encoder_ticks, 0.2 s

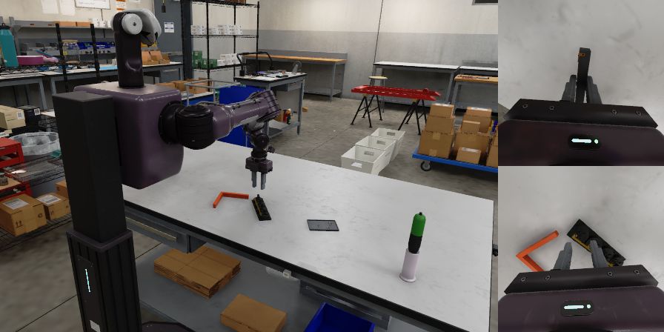R joints 95 10 -125 61 -63 20 -33, 594 -116 85, 0 -2 -100, -4 -100 2, 33. L joints 91 47 -122 49 -66 20 -38, 558 496 76, 0 0 -100, 72 -69 0, 17. Torso joints 728. Base. Camera -654 -863 719, 79 51 -35, 55 -84 2
3133,2165,625,2742,1336,2274,1667,33,3080,2587,664,2602,1300,2280,1612,17,728,0,0,2048

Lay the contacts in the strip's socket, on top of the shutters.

3134,2176,625,2748,1340,2273,1663,33,3088,2590,668,2620,1295,2268,1621,8,728,0,-25,2049
